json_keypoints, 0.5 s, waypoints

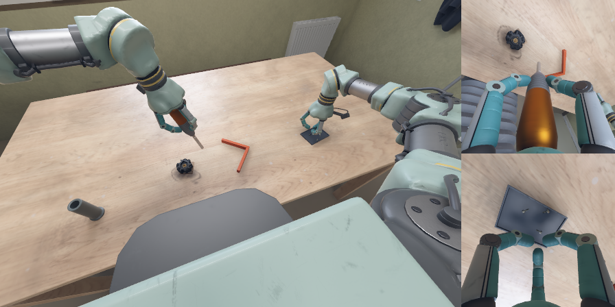R 467 -553 795, -7 0 -100, -14 99 1, 17, tips 0 -16 132, 14 8 133, -15 8 133. L 476 -13 995, 0 -23 -97, 93 -35 8, 29, tips 0 23 146, 20 -10 145, -20 -11 145. Base. Camera 95 -26 1352, 54 -19 -82, -33 -94 0
{"right": {"points": [475.7, -552.6, 914.9, 469.5, -570.9, 795.1, 464.4, -534.6, 795.4], "thumb": [0.0, -15.6, 132.4], "index": [14.3, 8.2, 132.6], "middle": [-14.6, 8.4, 132.6]}, "left": {"points": [475.7, 14.8, 1112.0, 498.4, -21.9, 997.3, 452.7, -4.5, 993.2], "thumb": [0.0, 22.7, 146.2], "index": [19.9, -10.5, 145.3], "middle": [-19.7, -10.6, 145.4]}, "base": [0.0, 0.0, 0.000]}

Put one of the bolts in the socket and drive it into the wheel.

{"right": {"points": [459.8, -560.1, 901.9, 464.5, -568.8, 781.9, 462.7, -548.9, 782.1], "thumb": [0.0, -2.0, 123.4], "index": [-4.5, -2.4, 118.5], "middle": [4.2, -2.2, 118.5]}, "left": {"points": [475.4, 14.7, 1113.2, 491.2, -19.3, 997.9, 459.4, -7.1, 995.1], "thumb": [1.0, -2.3, 133.2], "index": [-6.1, 11.5, 124.3], "middle": [3.3, 5.5, 129.4]}, "base": [0.0, 0.1, 0.000]}
